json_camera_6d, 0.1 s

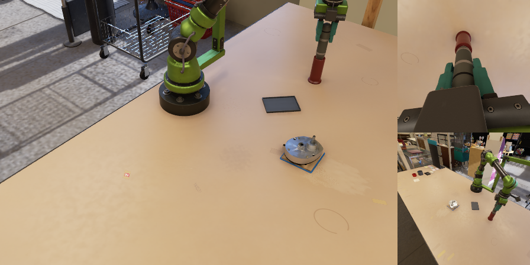R 418 -318 1365, 0 75 66, -98 -13 14, 31. Camera 841, 0 -75 -66
{"arm": {"position": [0.418, -0.318, 1.365], "rotation": [-0.187, 0.650, -0.736, -0.982, -0.125, 0.139], "gripper": 0.031}}

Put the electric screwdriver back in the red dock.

{"arm": {"position": [0.418, -0.316, 1.366], "rotation": [-0.188, 0.649, -0.737, -0.982, -0.126, 0.140], "gripper": 0.000}}
